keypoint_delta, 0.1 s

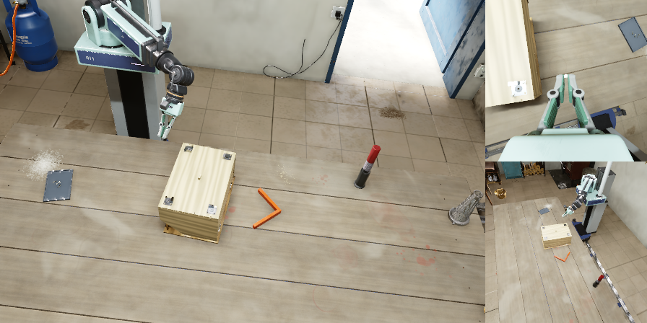R -207 1133 1102, -27 80 -54, -95 -13 29, 6. Base. Camera 1339, 6 75 65, 100 -8 0

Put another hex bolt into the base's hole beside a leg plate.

R555506522517486481528494477
